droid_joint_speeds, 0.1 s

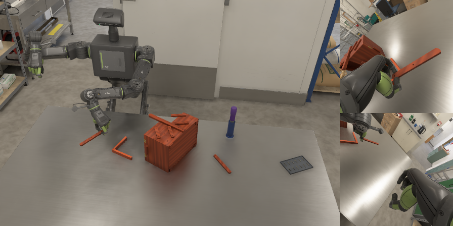R joints 83 71 -38 113 89 -100 24, 413 -329 1078, 0 0 -100, 97 26 0, 19, tips 17 23 106, 17 70 108, 6 44 74, -10 40 66, -22 39 60. L joints 77 -1 -62 56 24 -110 92, 625 67 874, 0 0 -100, -58 -81 0, 5, tips 17 -33 106, 18 -61 107, 7 -45 63, -10 -43 56, -22 -42 51. Torso joints 312. Base. Camera 1995 612 2090, -79 -10 -60, -13 99 1

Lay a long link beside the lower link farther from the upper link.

[0.01, -0.03, -0.01, -0.01, -0.02, -0.01, 0.01, 0.80, 0.000, 0.000, 0.000, 0.000, 0.000, 0.000, 0.000, 0.000, 0.000, 0.000, 0.000, 0.000, 0.000, 0.000, 0.000, 0.00, 0.00, 0.00, -0.02, 0.00, 0.02, -0.01, 1.00, 0.000, 0.000, 0.000, 0.000, 0.000, 0.000, 0.000, 0.000, 0.000, 0.000, 0.000, 0.000, 0.000, 0.000, 0.000, 0.000, 0.042, 0.283, 0.00]
